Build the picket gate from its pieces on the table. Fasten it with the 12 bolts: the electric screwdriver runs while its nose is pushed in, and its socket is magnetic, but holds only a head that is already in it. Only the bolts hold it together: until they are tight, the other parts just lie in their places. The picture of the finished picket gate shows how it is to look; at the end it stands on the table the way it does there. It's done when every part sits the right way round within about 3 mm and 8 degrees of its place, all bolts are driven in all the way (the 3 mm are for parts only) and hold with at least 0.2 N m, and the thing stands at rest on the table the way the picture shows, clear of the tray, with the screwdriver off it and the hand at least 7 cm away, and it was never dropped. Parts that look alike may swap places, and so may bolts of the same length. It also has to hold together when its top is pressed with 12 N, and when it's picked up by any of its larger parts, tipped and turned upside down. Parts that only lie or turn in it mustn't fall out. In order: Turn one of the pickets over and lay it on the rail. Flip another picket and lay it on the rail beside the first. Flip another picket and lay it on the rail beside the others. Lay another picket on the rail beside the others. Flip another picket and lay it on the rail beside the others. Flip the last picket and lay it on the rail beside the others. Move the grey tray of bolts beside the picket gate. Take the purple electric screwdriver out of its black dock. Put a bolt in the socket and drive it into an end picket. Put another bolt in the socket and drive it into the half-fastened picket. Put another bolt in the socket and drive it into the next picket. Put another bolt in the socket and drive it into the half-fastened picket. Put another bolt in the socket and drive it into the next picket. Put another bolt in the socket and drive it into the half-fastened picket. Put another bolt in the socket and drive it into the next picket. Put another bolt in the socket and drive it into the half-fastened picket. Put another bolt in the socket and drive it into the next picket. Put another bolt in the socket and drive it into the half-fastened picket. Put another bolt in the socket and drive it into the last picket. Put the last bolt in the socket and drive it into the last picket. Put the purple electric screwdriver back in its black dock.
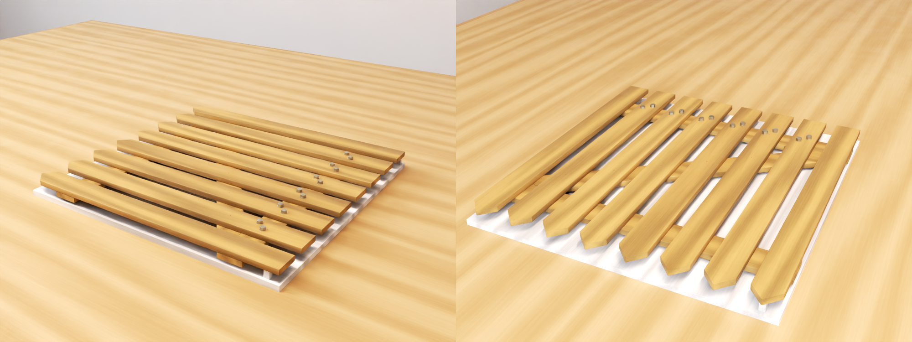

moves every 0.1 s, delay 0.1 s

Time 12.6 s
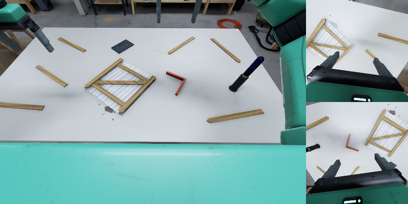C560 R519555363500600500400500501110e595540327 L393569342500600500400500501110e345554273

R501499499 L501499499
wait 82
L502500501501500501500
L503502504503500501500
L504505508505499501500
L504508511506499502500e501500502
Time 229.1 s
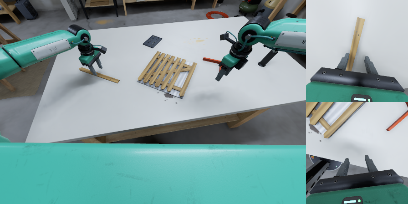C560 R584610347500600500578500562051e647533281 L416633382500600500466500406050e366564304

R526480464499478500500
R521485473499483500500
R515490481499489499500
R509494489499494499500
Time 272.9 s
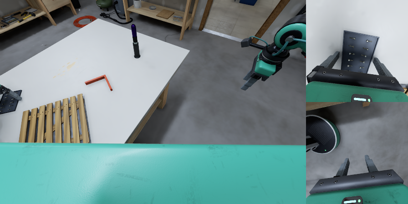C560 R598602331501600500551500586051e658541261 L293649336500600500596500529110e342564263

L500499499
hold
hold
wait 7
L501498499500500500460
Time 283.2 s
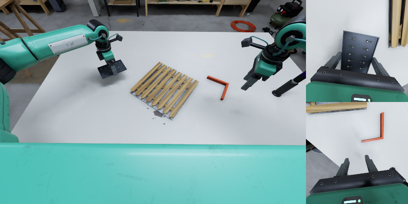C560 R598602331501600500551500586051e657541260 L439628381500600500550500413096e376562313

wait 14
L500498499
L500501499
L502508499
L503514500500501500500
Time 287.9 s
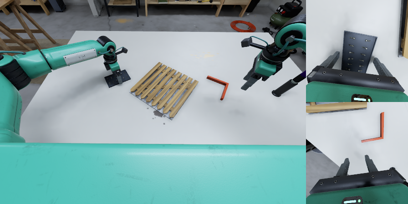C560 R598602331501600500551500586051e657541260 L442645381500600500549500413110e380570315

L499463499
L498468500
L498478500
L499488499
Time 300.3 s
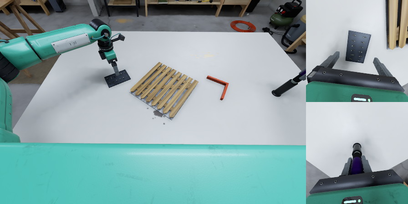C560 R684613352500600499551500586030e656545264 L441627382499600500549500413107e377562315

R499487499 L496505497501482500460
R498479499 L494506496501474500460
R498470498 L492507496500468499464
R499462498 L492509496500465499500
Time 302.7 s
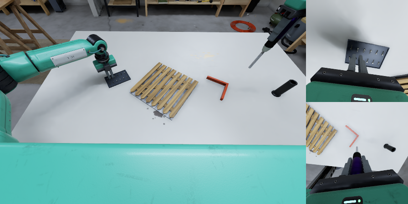C560 R612566355501600499595499530030e648525273 L433642378500600500586500551009e372570309

R444491504500516501500
R445492504501516500500e475480526
R443491503501516500500
R442489502500517500500
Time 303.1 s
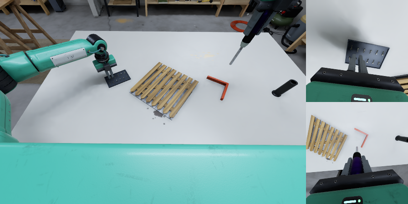C560 R585562358501600499600499504030e640516283 L433641378500600500586500551009e372570309

R441489500500517501500e467479526
R442490499500516501500 L500499499
R443490500500516500500
R444491501500516500500
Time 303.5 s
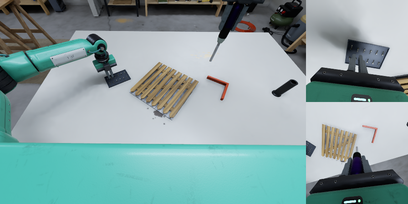C560 R561559358500600499598499480030e627507293 L433641377500600500586500551009e372570309

R445491501500517500500e459481521
R445490501501517500500
R445489501501516500500
R446491501500515501500
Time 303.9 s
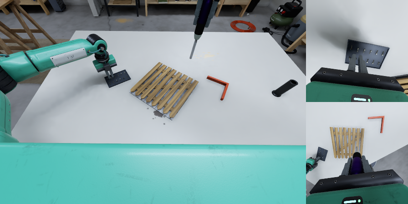C560 R538555359501600498590499456030e610500301 L433641377500600500586500551009e372570308

R452494502500514501500
R460498503500512500500
R472503501501509500500e472496509
R483507500501506500500
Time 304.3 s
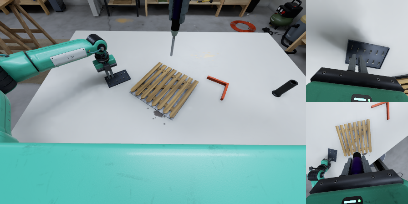C560 R517553360500600498579499439030e594496308 L434641377500600500586500551009e372570309

R494507498
R500505498
hold
R501499499
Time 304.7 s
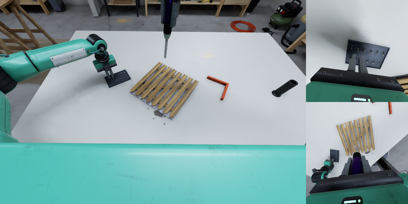C560 R512557360500600499576499435030e590495309 L434641377500600500586500551009e372570309

hold
hold
hold
hold
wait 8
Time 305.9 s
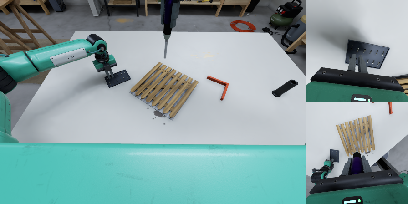C560 R512557361500600499576499435030e590495309 L434641377500600500586500551009e372570309

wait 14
L500501500
L500504501500499500500
L499508502
L499511503500499500500
L499512502
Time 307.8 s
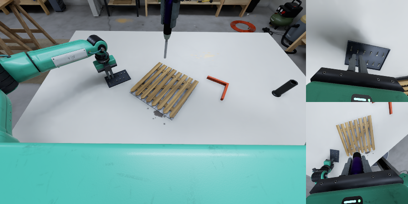C560 R512557361500600499576499435030e590495309 L433643378500600500586500552009e373570309

L499510500
L500506499
L501503499
hold
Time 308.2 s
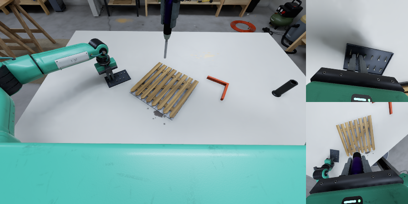C560 R512557361500600499576499435030e590495309 L433648379500600500585500552009e374573309

hold
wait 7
L500499500500499500503
L500499500500499500503
L501499499500500500495
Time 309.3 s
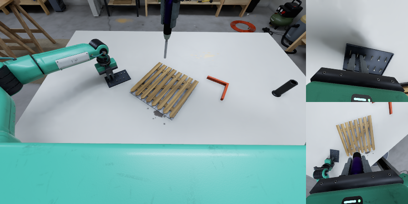C560 R512557361500600499576499435030e590495309 L433648379500600500585500553012e374573309

L501499499
L501499499500500500495
hold
hold
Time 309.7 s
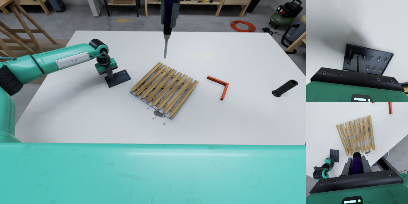C560 R512557361500600499576499435030e590495309 L433648379500600500585500553002e374573309

hold
L501498499
L500494499
L500489499
L500484499
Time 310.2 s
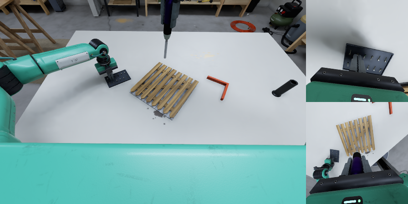C560 R512557361500600499576499435030e590495309 L433648379500600500585500553002e374573309

L501482499
L501488499
hold
L501499499
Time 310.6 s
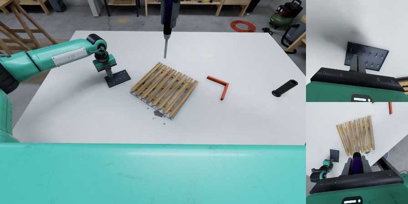C560 R512557361500600499576499435030e590495309 L433642379500600500585500553002e373570309

hold
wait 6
L501499499501501501500
L503499498501504501500
L507498497500508500500
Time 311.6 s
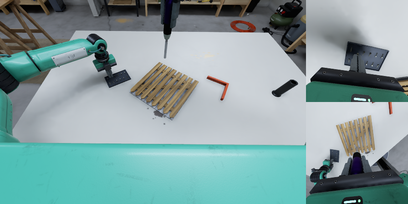C560 R512557361500600499576499435030e590495309 L433642379500600500585500552002e373570309

L513497496500515500500
L518496494500523500500
L523495492500529500500
L526495491500533500500
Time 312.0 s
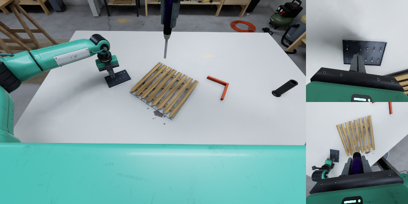C560 R512557361500600499576499435030e590495309 L437641378500600500594500533002e375570310

L527494491500534500500
L528493491500534499500
L530493492501534497500e512497509
L532494492502534494500
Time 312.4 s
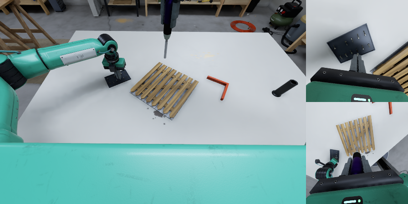C560 R512557361500600499576499435030e590495309 L448639375500600500599500485002e379569314

L536493491503532490500
L538491491504530486500
L539491490506529483500
L541491490508528481500
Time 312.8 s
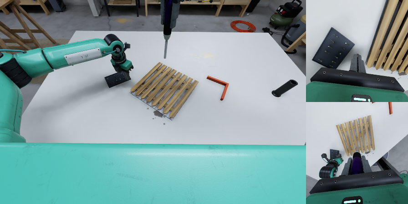C560 R512557361500600499576499435030e589495309 L463637371514599501580490441002e381570315

L542491490510527480500
L542491490512526479500
L540490491513523478500
L539489491514519475500
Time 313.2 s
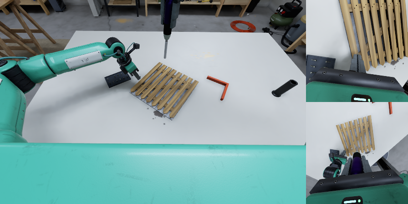C560 R512557361500600499576499435030e590495309 L480634368541591504546482413002e381577313

L539488491513514472500
L538488491512510469500
L537488492511507467500
L536489492511505467500
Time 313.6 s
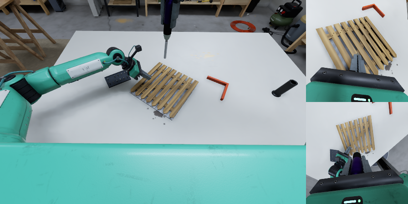C560 R512557361500600499576499435030e590495309 L497629364574567506519488403002e380589308

L532489493510504469500
L527490493509503473500
L520492495507501479500
L513494496505500486500
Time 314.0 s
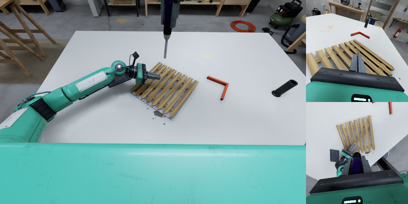C560 R512557361500600499576499435030e590495309 L510625362595529507509497400002e385610299

hold
L502498498501500498500
hold
hold
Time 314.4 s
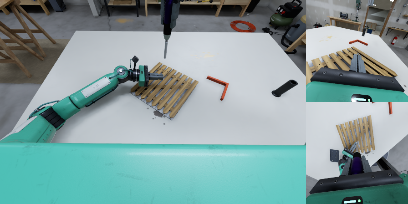C560 R512557361500600499576499435030e589495309 L513623361598517508508500400002e389618295

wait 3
R500502499
R501507499
R501516499
R501524498
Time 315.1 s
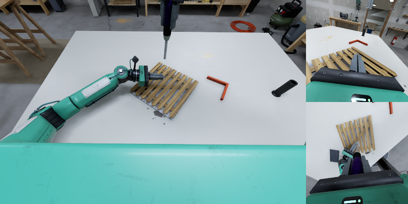C560 R512559361500600499576499435030e590496310 L513623361598517508508500400002e389618295

R501531498
R502534499
R502530499
R502524499
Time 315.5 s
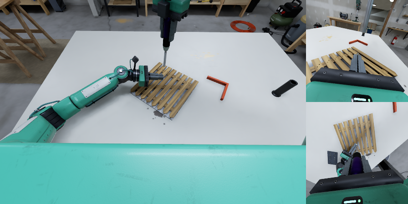C560 R513571361500600499576499435030e591501312 L513623361598517508508500400002e389618295

R501515499
R501508498
R500502499
hold
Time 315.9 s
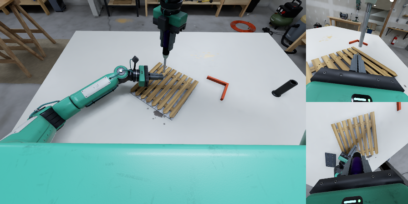C560 R513579361500600499576499435030e591504314 L513623361598517508508500400002e389618295

hold
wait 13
R501499498500499500500
R501499498500496500500
R500499499500491500500
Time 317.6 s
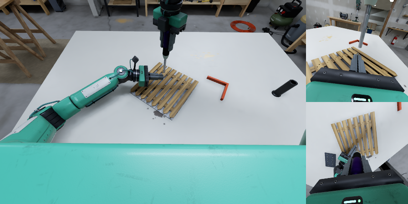C560 R513580361500600499577499436030e591504314 L513623361598517508508500400002e389618295

R500500499500485500500e499505502
R500500499500479500500
R500500498500473500500
R500500498500470501500
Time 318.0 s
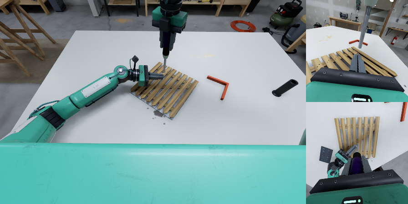C560 R513580361501600499590499457030e591505315 L513623361598517508508500400002e389618295

R500501498500468501500
R500501499500468500500
R500501499500468500500
R500501499500468500500e501508505
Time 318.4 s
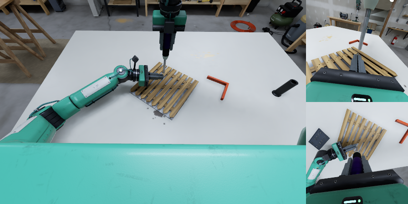C560 R513581361501600499600499502030e593510317 L513623361598517508508500400002e389618295

R500501499500468500500
R500500498500469500500
R500500498500472500500
R500500499500477500500
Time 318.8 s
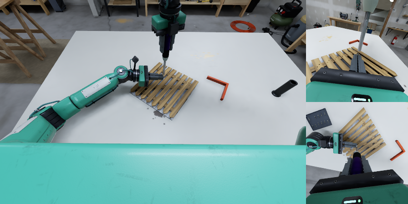C560 R513582360501600499589500546030e594513319 L513623361598517508508500400002e389618295

R500500499500484500500
R500499499500491500500
R501498499500496500500
hold
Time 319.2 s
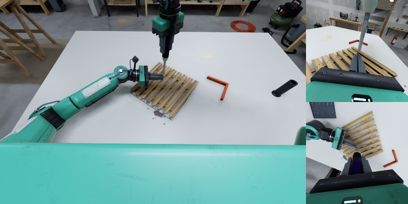C560 R513583361501600499577500563030e595516319 L513623361598517508508500400002e389618295

hold
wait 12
R499500499
R499503499
R499504499
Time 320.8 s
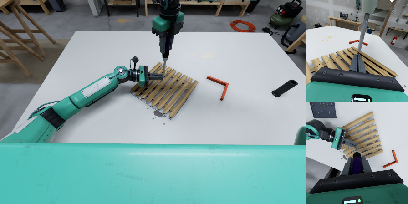C560 R513583361501600499577500563030e595516320 L513623361598517508508500400002e389618295

R499504499
R499502499
hold
R500499499
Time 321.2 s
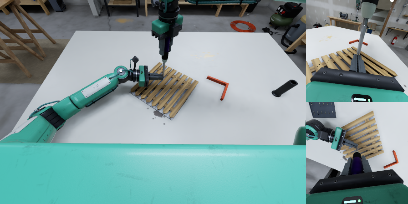C560 R512585361501600499577500563030e594517320 L513624361598517508508500400002e389618295

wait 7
R500499499501504500500
R500499499501511500500
R500499499501522500500e497495498
R500499499501532501500
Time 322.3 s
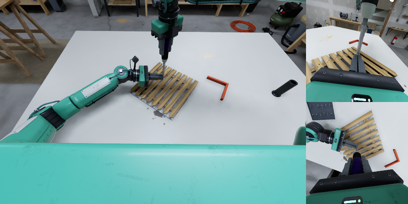C560 R512585361502600500582499558030e594516320 L513623361598517508508500400002e389618295

R500499499501538501500
R501499499501539501500e495490497
R501499499501539500500
R500498500501539500500
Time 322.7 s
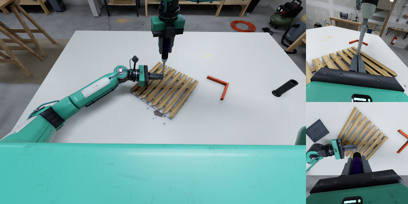C560 R512585361501600500599499511030e593512318 L513623361598517508508500400002e389618295

R500498500501539500500
R501498500501539500500
R501498499501533500500
R501498499501525500500
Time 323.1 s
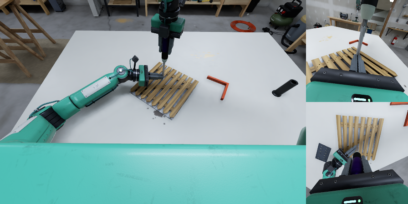C560 R512585361501600499589499455030e591508317 L513623361598517508508500400002e389618295

R500499499501514500500 L500500499500500500500
R500500499501505500500 L500499499
hold
hold
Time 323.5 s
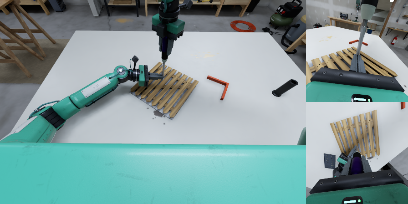C560 R512585361501600500576499435030e590506316 L513623361598516508509500400001e389618295

R501499499501500500500
hold
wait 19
L500499499500500500514
L500499499500500500513
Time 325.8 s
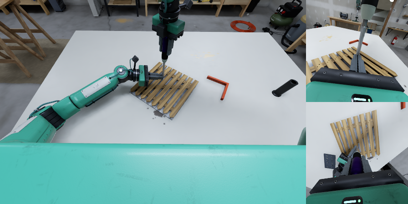C560 R512585361500600500576499435030e590506316 L513623361598517508509500400002e389618295

hold
R500498499
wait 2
L499499498
L496498498
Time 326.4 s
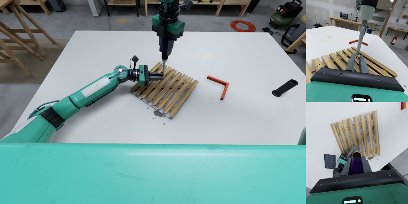C560 R512585361501600500576500435030e590506316 L513623361598517508509500400015e389618295

R500498499 L489497498499500500500
R500499501 L481498498498500500500
R500501507 L475498498493499499494
R501504517 L473498499486498499500e483492492
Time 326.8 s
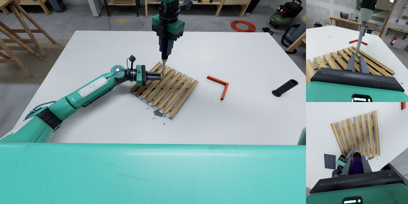C560 R512585362501600500576500435030e590506316 L508622361598517508509499400015e386617293

R502508529 L474499501479496498500
R503512540 L476502502472495498500
R503515548 L477504502467495497500
R503517550 L478503503465495497500
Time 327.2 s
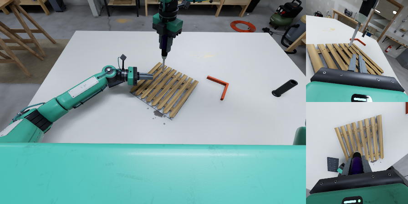C560 R513589373501600500576499435030e586512321 L497623361598517509513470406007e379614290

R503518546e474526516 L478505502465494498500
R503517537 L478505502465494501500
R503512525 L476506502467493504500e483473505
R503508513 L474506503468492509500
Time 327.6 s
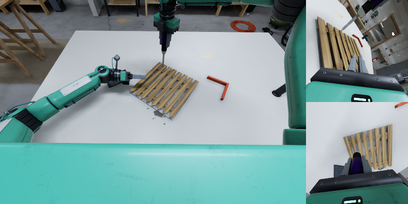C560 R514597392501600499576499435030e577522326 L488625362598518508519427434007e372608288

R502503505 L472508503469491513500
L471509504471490517500
L470510504472489518500
L469510504473487519500
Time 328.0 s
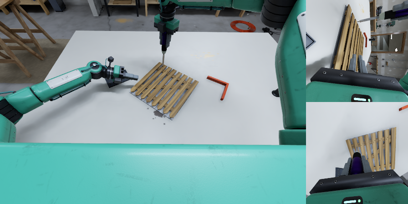C560 R514600396501600500576500435030e575525328 L476629364592538508539411476007e364592291

L469511503475486520500
L469511503478485523500
L470511503482486526500
L469510503486488529500
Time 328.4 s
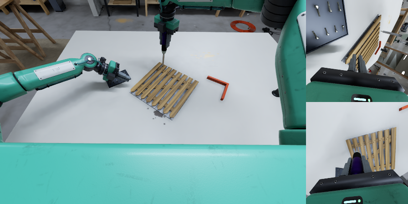C560 R514600396501600500576500435030e575525328 L463634366576565506563424517007e361576295

L469510502490490532500
L470509501492491534500
L471508501494491534500
L473506501495491531500
